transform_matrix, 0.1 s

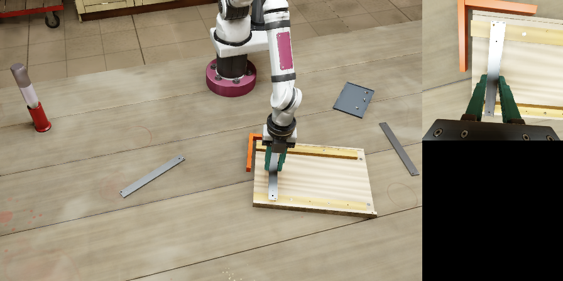R 419 -10 802, 0 0 -100, 37 93 0, 22. Camera 1045 -352 1668, -65 18 -74, 26 97 0
matrix: -0.931 0.366 0.003 0.419 0.366 0.931 -0.005 -0.010 -0.005 -0.003 -1.000 0.802; gripper: 0.022

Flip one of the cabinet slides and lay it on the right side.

matrix: -0.931 0.366 0.004 0.419 0.366 0.931 -0.005 -0.009 -0.005 -0.003 -1.000 0.796; gripper: 0.017
